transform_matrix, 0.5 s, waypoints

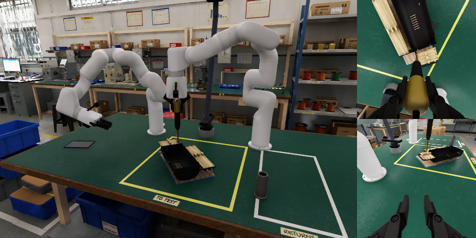R 367 -482 135, -28 86 -42, 95 31 0, 30. L 309 -69 259, 0 1 -100, 35 -94 -1, 34. Camera 1280 342 530, -88 -37 -30, -38 92 -2
right matrix: -0.130 0.951 -0.279 0.367 0.400 0.308 0.863 -0.482 0.907 0.001 -0.420 0.135; gripper: 0.030
left matrix: 0.938 0.345 0.005 0.309 0.345 -0.938 0.009 -0.069 0.008 -0.007 -1.000 0.259; gripper: 0.034

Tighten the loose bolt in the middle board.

right matrix: -0.130 0.951 -0.279 0.367 0.401 0.308 0.863 -0.482 0.907 0.000 -0.421 0.135
left matrix: 0.938 0.345 0.005 0.309 0.345 -0.938 0.009 -0.069 0.008 -0.007 -1.000 0.254; gripper: 0.000
